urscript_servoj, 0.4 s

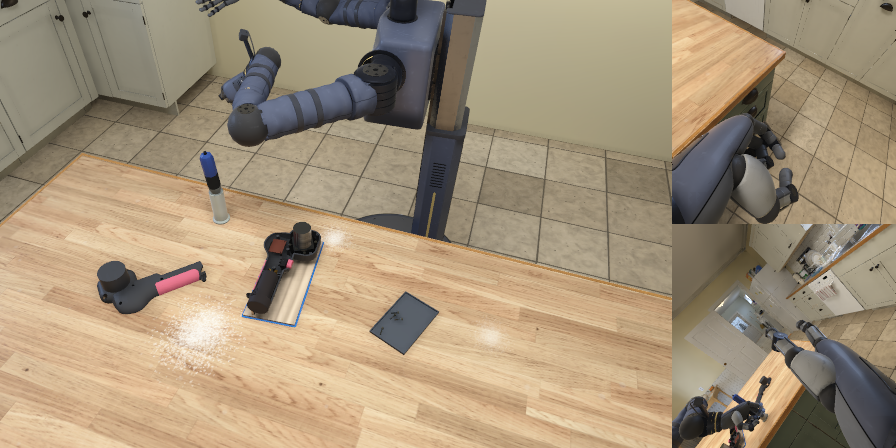R joints 72 29 -25 35 123 -94 10, 645 -222 340, -50 86 -7, 86 50 3, 48, tips 69 88 87, 34 146 93, 6 156 99, -23 148 93, -49 124 82. L joints 89 47 -91 127 49 -76 147, 521 81 186, 28 -65 -71, -72 -63 29, 4, tips 18 -33 106, 18 -61 108, 6 -43 74, -10 -40 66, -21 -39 60. Torso joints 612. Base. Camera -137 1360 1016, 18 -69 -70, -96 -26 0
servoj([1.2580, 0.4985, -0.4382, 0.6083, 2.1382, -1.6435, 0.1700]) # right
rq_move(128) # right
set_thumb([0.069, 0.088, 0.087]) # right
set_index([0.034, 0.146, 0.093]) # right
set_middle([0.006, 0.156, 0.099]) # right
set_ring([-0.023, 0.148, 0.093]) # right
set_little([-0.049, 0.124, 0.082]) # right
servoj([1.5557, 0.8142, -1.5803, 2.2220, 0.8496, -1.3177, 2.5695]) # left
rq_move(245) # left
set_thumb([0.018, -0.033, 0.106]) # left
set_index([0.018, -0.061, 0.108]) # left
set_middle([0.006, -0.043, 0.074]) # left
set_ring([-0.010, -0.040, 0.066]) # left
set_little([-0.021, -0.039, 0.060]) # left
set_torso([0.612])
set_base([0.000, 0.000, 0.0000])

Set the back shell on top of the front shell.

servoj([1.2392, 0.5118, -0.4314, 0.6550, 2.1451, -1.6310, 0.1895]) # right
set_thumb([0.068, 0.088, 0.087]) # right
set_middle([0.005, 0.157, 0.098]) # right
set_ring([-0.023, 0.147, 0.094]) # right
servoj([1.5583, 0.8171, -1.5789, 2.2340, 0.8483, -1.3239, 2.5755]) # left
rq_move(244) # left
set_middle([0.006, -0.044, 0.074]) # left
set_base([0.081, 0.000, 0.0001])
